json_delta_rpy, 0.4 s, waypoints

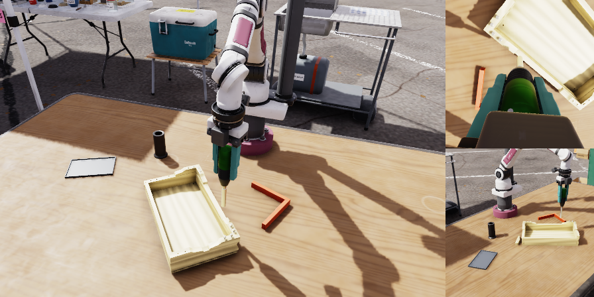R 445 33 203, -3 -3 -100, -25 -97 3, 33. Camera 1044 201 688, -79 -23 -56, -29 96 2

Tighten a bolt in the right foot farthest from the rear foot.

{"arm": {"position": {"x": 32.0, "y": 26.3, "z": -8.9}, "rotation": {"roll": 1.2, "pitch": -2.4, "yaw": 0.0}, "grip": 0.00}}
